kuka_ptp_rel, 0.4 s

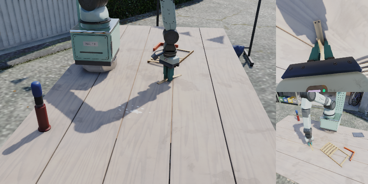R joints 19 57 4 115 -25 9 -39, 393 -140 12, 0 0 -100, -73 69 0, 18. Camera 402 -1425 634, -11 87 -48, 99 13 0

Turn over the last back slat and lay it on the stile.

PTP_REL {A1 -5.46, A2 -6.45, A3 -2.11, A4 6.38, A5 -4.63, A6 -3.41, A7 -3.27}
GRIP(13.8)
